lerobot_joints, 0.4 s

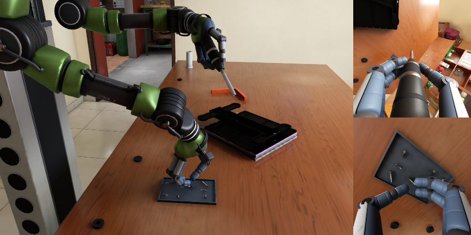R joints -12 -7 76 29 -42 130, 411 -117 19, -5 -5 -100, -70 -71 7, 10, tips 0 -14 129, 12 13 131, -12 13 131. L joints 10 -22 114 85 -53 102, 463 106 292, 48 -56 -67, 56 -40 73, 20, tips 0 19 145, 12 -18 146, -12 -19 146. Torso joints 798. Base. Camera 504 -751 511, -17 89 -42, 98 18 -2
{"right_j1.pos": -12.4, "right_j2.pos": -7.1, "right_j3.pos": 76.4, "right_j4.pos": 28.8, "right_j5.pos": -41.6, "right_j6.pos": 129.9, "right_grip.pos": 8, "right_thumb_x.pos": 0.0, "right_thumb_y.pos": -14.2, "right_thumb_z.pos": 129.3, "right_index_x.pos": 11.5, "right_index_y.pos": 12.7, "right_index_z.pos": 130.6, "right_middle_x.pos": -11.5, "right_middle_y.pos": 12.6, "right_middle_z.pos": 130.8, "left_j1.pos": 9.6, "left_j2.pos": -21.9, "left_j3.pos": 113.7, "left_j4.pos": 85.3, "left_j5.pos": -52.8, "left_j6.pos": 101.5, "left_grip.pos": 16, "left_thumb_x.pos": 0.0, "left_thumb_y.pos": 19.1, "left_thumb_z.pos": 144.7, "left_index_x.pos": 11.5, "left_index_y.pos": -17.7, "left_index_z.pos": 145.7, "left_middle_x.pos": -11.5, "left_middle_y.pos": -18.5, "left_middle_z.pos": 145.6, "t1.pos": 797.7, "forward.pos": 0.0, "left.pos": 0.0, "turn_left.pos": 0.0}

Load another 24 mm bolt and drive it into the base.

{"right_j1.pos": -12.6, "right_j2.pos": -6.3, "right_j3.pos": 73.8, "right_j4.pos": 28.8, "right_j5.pos": -39.3, "right_j6.pos": 130.8, "right_grip.pos": 8, "right_thumb_x.pos": 0.0, "right_thumb_y.pos": -14.2, "right_thumb_z.pos": 129.3, "right_index_x.pos": 11.5, "right_index_y.pos": 12.8, "right_index_z.pos": 130.5, "right_middle_x.pos": -11.5, "right_middle_y.pos": 12.7, "right_middle_z.pos": 130.7, "left_j1.pos": 9.6, "left_j2.pos": -21.9, "left_j3.pos": 113.9, "left_j4.pos": 85.2, "left_j5.pos": -52.9, "left_j6.pos": 101.7, "left_grip.pos": 4, "left_thumb_x.pos": 0.0, "left_thumb_y.pos": -12.6, "left_thumb_z.pos": 127.7, "left_index_x.pos": 11.5, "left_index_y.pos": 4.4, "left_index_z.pos": 136.6, "left_middle_x.pos": -11.5, "left_middle_y.pos": 6.3, "left_middle_z.pos": 133.8, "t1.pos": 797.9, "forward.pos": 0.0, "left.pos": -0.1, "turn_left.pos": 0.0}
